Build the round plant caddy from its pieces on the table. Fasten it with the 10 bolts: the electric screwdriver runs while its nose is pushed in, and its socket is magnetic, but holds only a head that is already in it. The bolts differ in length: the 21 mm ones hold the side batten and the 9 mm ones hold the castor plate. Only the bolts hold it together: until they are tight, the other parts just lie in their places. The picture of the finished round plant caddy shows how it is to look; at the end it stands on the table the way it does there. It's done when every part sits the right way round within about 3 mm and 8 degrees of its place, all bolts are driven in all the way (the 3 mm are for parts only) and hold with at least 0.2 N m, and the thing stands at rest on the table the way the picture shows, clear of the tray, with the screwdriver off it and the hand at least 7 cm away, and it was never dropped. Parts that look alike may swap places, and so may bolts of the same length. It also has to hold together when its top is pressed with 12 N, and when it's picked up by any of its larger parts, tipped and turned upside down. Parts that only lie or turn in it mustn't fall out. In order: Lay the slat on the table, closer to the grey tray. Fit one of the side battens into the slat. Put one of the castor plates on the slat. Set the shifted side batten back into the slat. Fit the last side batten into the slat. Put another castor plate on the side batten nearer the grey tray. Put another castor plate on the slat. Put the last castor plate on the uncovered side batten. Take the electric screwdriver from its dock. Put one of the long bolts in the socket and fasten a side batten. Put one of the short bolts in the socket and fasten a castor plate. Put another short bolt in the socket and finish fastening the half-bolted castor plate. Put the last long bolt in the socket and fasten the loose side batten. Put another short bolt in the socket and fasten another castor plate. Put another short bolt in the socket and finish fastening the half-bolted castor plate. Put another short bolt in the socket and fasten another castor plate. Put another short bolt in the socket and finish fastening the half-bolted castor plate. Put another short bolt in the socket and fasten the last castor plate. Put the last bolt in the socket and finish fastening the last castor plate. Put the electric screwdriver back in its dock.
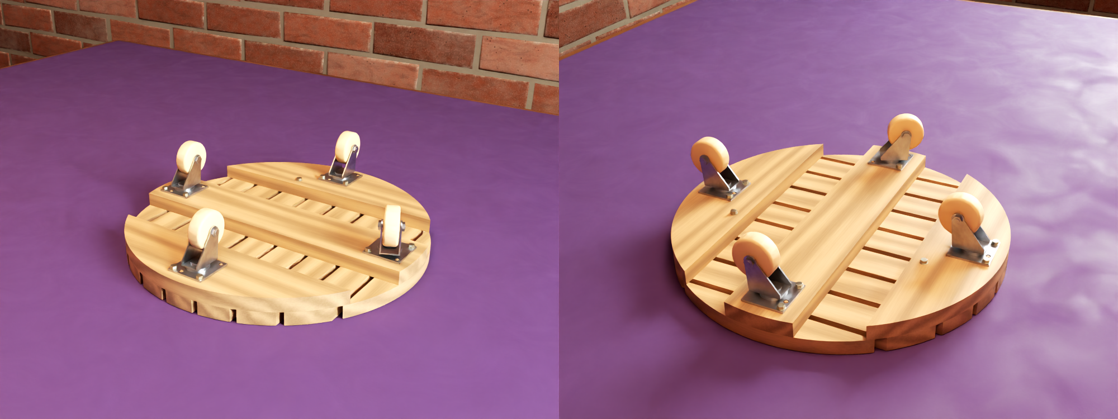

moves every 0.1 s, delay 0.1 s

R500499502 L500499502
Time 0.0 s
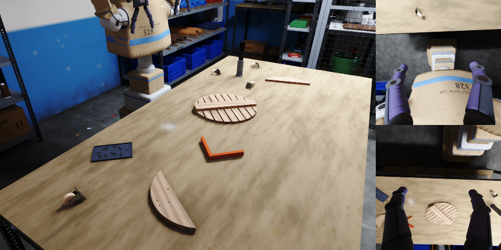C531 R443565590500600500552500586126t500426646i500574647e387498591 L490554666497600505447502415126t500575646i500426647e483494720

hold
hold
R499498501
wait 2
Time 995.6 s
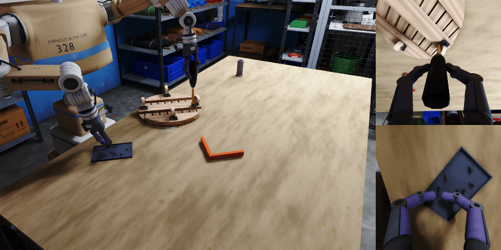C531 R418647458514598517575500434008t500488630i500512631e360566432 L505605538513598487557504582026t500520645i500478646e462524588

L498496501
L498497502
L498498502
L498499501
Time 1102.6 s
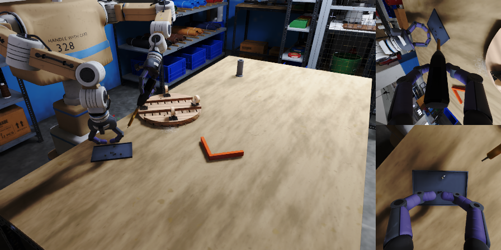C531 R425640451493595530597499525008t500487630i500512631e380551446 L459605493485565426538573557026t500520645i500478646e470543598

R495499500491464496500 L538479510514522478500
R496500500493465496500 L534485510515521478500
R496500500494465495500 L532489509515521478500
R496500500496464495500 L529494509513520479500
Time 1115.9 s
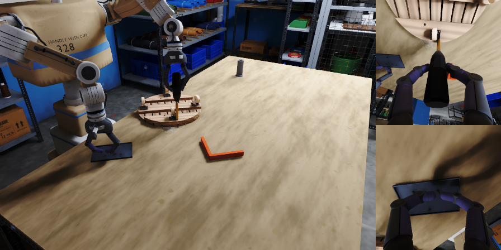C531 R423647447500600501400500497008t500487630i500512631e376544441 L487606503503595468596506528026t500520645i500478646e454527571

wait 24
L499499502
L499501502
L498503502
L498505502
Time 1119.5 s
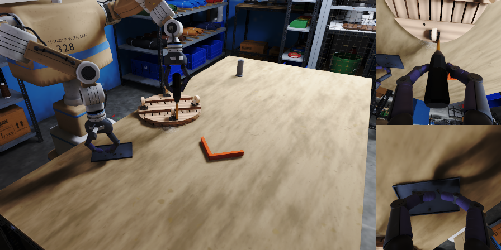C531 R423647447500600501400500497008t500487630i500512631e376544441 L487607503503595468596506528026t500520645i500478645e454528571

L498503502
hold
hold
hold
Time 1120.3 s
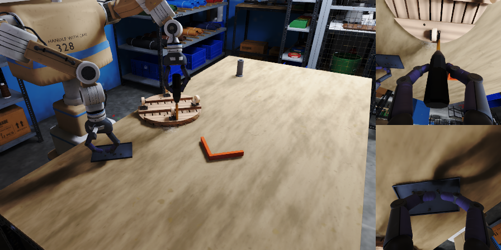C531 R423647447500600501400500497008t500487630i500512631e376544441 L487607503503595468596506528026t500520645i500478645e455529571

L499503502
hold
hold
hold
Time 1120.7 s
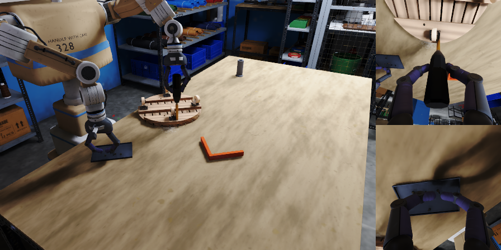C531 R423647447500600501400501497008t500487630i500512631e376544441 L487607503503595468596506528026t500520645i500478645e454529571

hold
hold
L498503502
hold
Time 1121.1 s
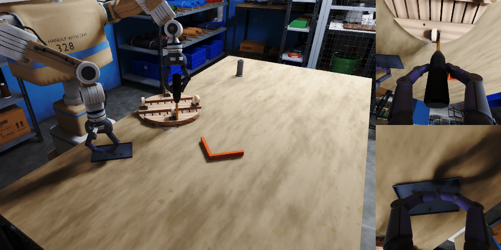C531 R423647447500600501400501497008t500487630i500512631e376544441 L487607503503595468596506528026t500520645i500478645e454529571

R499499501t500499500i500501500
R499501502 L499503503
R500504502t500498500i500502500
R500506502499499500500t500498500
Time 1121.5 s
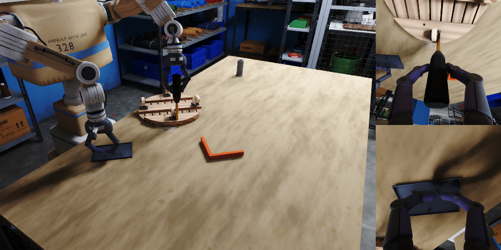C531 R423647447500600501400500497010t500487630i500513631e376545441 L487607503503595468596506528026t500520645i500478645e455529571

R500506501
R500505501 L498503502
R499504502
R499502502
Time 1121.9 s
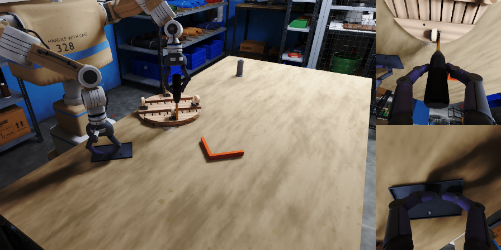C531 R423651447500600500400500496013t500485630i500514631e377547442 L487608503503595468596506528026t500520644i500478645e455529571

hold
R500499501
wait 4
Rt500506500i500494500
hold
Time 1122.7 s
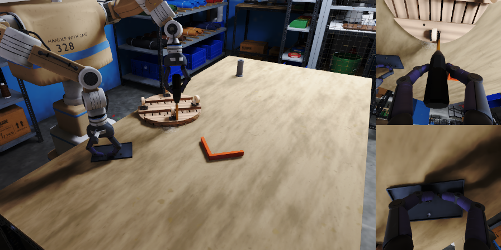C531 R423652447500600500400500496013t500485630i500514631e378547443 L487608503503595468596506528026t500520644i500478645e455529571

Rt500505500
Rt500504500i500494499
Rt500499500i500498499
Rt500500498i500496497
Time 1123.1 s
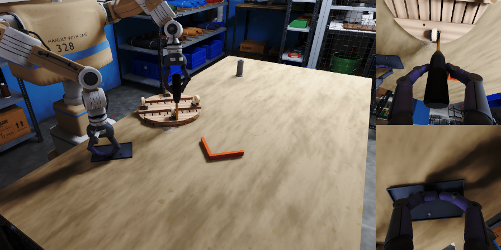C531 R423652447500600500400500496002t500491630i500509631e378547443 L487608503503595468596506528026t500520644i500478645e455529571

R499499501t500501498i500495497
Rt500503498
hold
hold
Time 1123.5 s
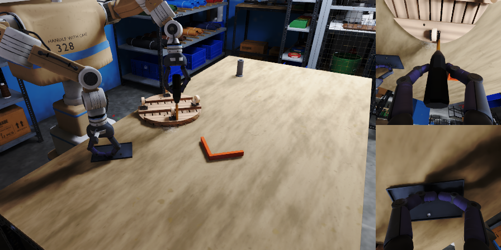C531 R423652447500600500400500496001t500490630i500507630e378547442 L487608503503595468596506528026t500520644i500478645e455529571

hold
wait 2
R498498502
hold
R496498503
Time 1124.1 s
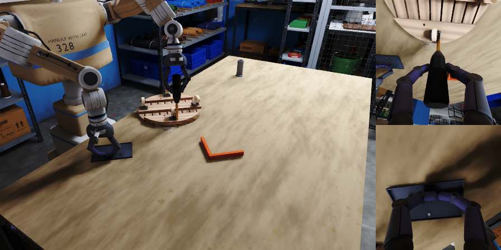C531 R423652447500600500400500496001t500490630i500507630e377547442 L487608503503595468596506528026t500520644i500478645e455529571

R495498504
R496498504
R497499503
R498499502
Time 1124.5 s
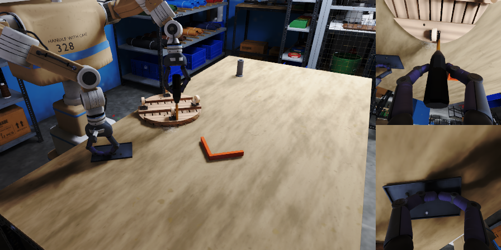C531 R421651448501600500400501496001t500490630i500507630e377547442 L487608503503595468596506528026t500520644i500478645e455529571

hold
R499498501
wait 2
Ri500497499
Rt500501500i500499500
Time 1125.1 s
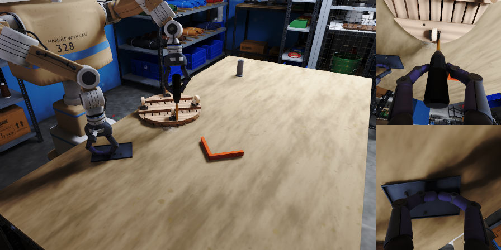C531 R421651449500600500400500496001t500490630i500507630e376547441 L487608503503595468596506528026t500520644i500478645e455529571

Rt500499500i500501500
Rt500496500i500503500
Rt500494500i500506500
Rt500496500i500507500
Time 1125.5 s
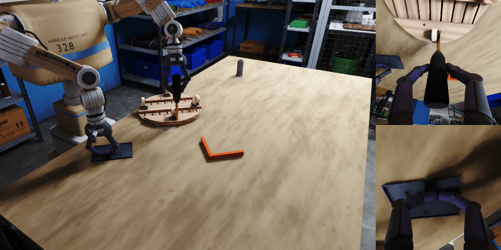C531 R421651449500600500400500496003t500488630i500508631e376547441 L487608503503595468596506528026t500520644i500478645e455529571

Ri500505500
hold
hold
hold
hold
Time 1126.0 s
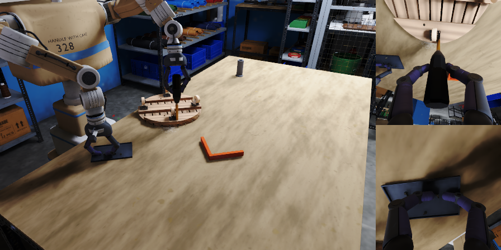C531 R421651449500600500400500496014t500484630i500515631e376547441 L487608503503595468596506528026t500520644i500478645e455529571

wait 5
R499498501
R499497501t500501500i500499500
R499495501500499500500
R499492502499497500500t500502500
R499491502498495500500i500498499
R499490502497492500500t500503499i500495498
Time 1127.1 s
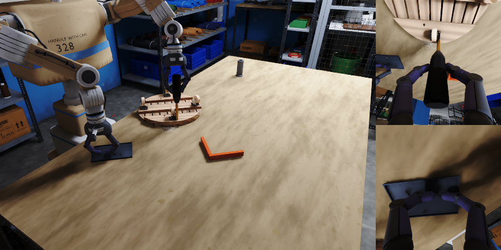C531 R421650449501600499400501494012t500486630i500514631e376546441 L487608503503595468596506528026t500520644i500478645e455529571

R499490503495489499500
R499491503494487499500t500503499i500496498
R499495503494486499500i500497499
R499497503494486498500t500499501i500502502
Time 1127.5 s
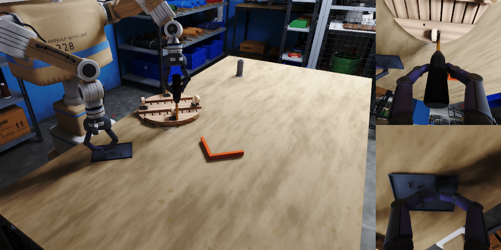C531 R421646449502600493402501479005t500489629i500510629e376542442 L487608503503595468596506528026t500520644i500478645e455529571

R498499503494487498500e501502500
R498500502495490499500i500503502e499507498
R498501502497493499500 L499504502
R498500501498495499500e498507498
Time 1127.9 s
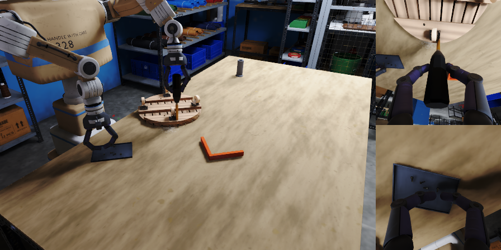C531 R421646450507599486408501460007t500488630i500511630e376542442 L487607503504595468596506528026t500520645i500478645e455529571

L499502502
R499500501499499500500
L498503503
hold
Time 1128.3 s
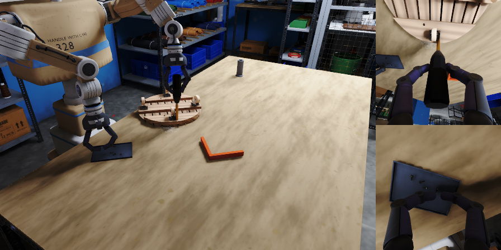C531 R420647450508598484410501456007t500488630i500512631e376543441 L487608503503595468596506528026t500520644i500478645e455529571

hold
hold
hold
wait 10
R500499501500501500500
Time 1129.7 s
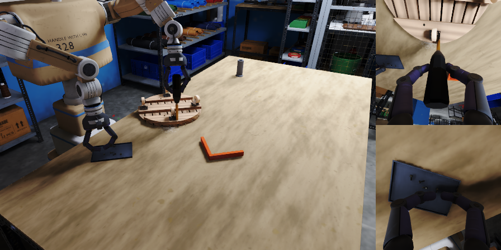C531 R420647450508598484410500456007t500488630i500512631e376543441 L487608503503595468596506528026t500520644i500478645e455529571

R500501501500503500500
R500502502500505500500
R500503502500507500500
R500504502500508500500
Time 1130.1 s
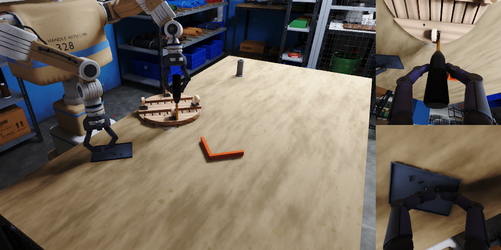C531 R420648450507598483408500461007t500488630i500512631e376544442 L487608503503595468596506528026t500520644i500478645e455529571

R500504503500508500500
R501504503500507500500
R501504501500506500500
R500503501
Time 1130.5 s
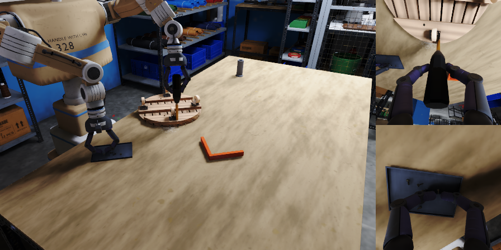C531 R421650451505598483404500472007t500488630i500512631e378547443 L487608503503595468596506528026t500520644i500478645e455529571

R499502501
R499501501
R499500501
hold
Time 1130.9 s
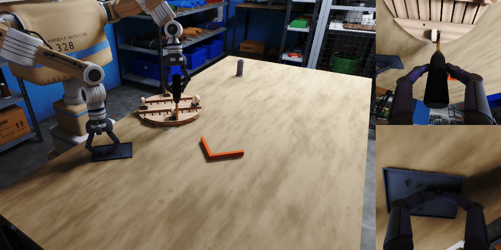C531 R421652450505598483404500473007t500488630i500512631e379548444 L487608503503595468596506528026t500520644i500478645e455529571

R500499501500501500500
hold
hold
hold
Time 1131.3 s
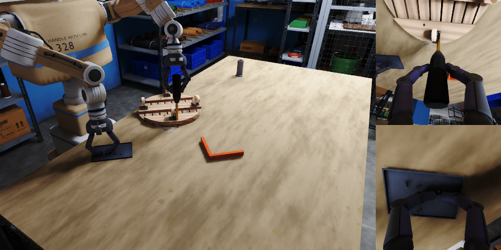C531 R421652451505598483403500474007t500488630i500512630e379548444 L487608503503595468596506528026t500520644i500478645e455529571

R499499501i500501500
Rt500499501
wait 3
R499500500
Rt500504500i500495500
hold
Rt500504500
